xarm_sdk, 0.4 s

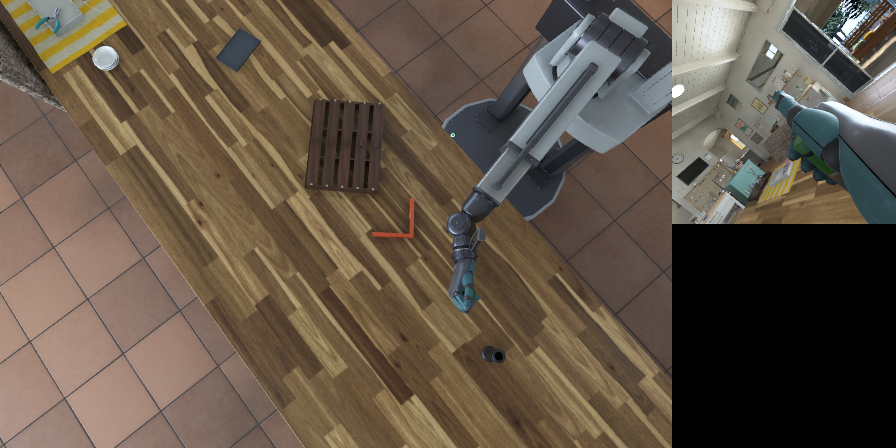R 719 324 302, 2 100 8, 99 -2 12, 0, tips 65 95 79, 21 42 80, 5 39 78, -11 38 77, -28 42 77. Base. Camera 1005 122 1434, -11 -17 -98, -79 61 -2
arm.set_servo_cartesian([718.9, 324.5, 302.3, 56.7, -81.9, -147.8])
arm.set_gripper_position(0)
arm.move_thumb(65.0, 95.5, 79.3)
arm.move_index(21.3, 41.8, 80.4)
arm.move_middle(4.7, 38.7, 78.2)
arm.move_ring(-11.3, 37.7, 76.9)
arm.move_little(-28.2, 41.7, 76.6)
base.move(0.0, 0.0, 0.0)

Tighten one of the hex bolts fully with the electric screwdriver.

arm.set_servo_cartesian([710.8, 229.4, 302.9, 56.1, -81.8, -150.9])
arm.move_thumb(63.9, 95.9, 79.5)
arm.move_index(21.5, 40.9, 75.7)
arm.move_middle(4.8, 38.3, 72.9)
arm.move_ring(-11.3, 36.9, 72.0)
arm.move_little(-28.3, 41.7, 75.6)
